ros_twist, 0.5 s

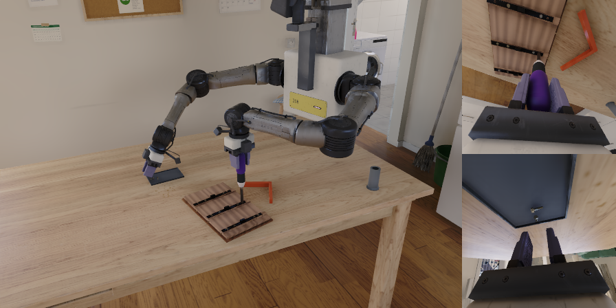R 703 -331 43, 48 -13 -87, 26 97 0, 28. L 522 93 191, -1 -1 -100, -100 -2 1, 34. Base. Camera 1193 999 763, -52 -74 -43, -81 59 -4

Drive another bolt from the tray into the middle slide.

right_twist: {linear: {x: -0.001, y: 0.000, z: -0.015}, angular: {x: 0.00, y: 0.00, z: -0.12}}
right_gripper: {position: 0.009}
left_twist: {linear: {x: 0.000, y: 0.000, z: -0.003}, angular: {x: 0.00, y: 0.00, z: 0.00}}
left_gripper: {position: 0.001}
cmd_vel: {linear: {x: 0.000, y: 0.000}, angular: {z: 0.000}}
